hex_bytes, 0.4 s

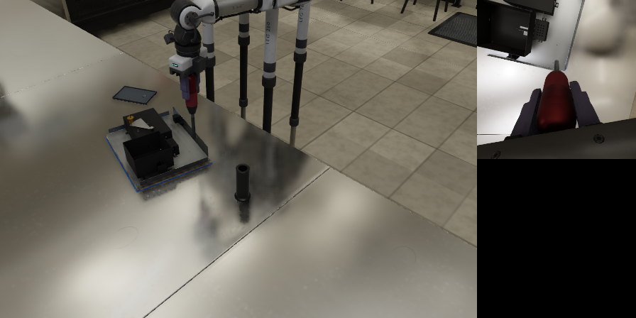R -137 600 1015, -2 100 1, 55 1 84, 35. Base. Camera 856, 0 64 77, 100 0 0

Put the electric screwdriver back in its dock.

45A6F66EA800800800C54800800800
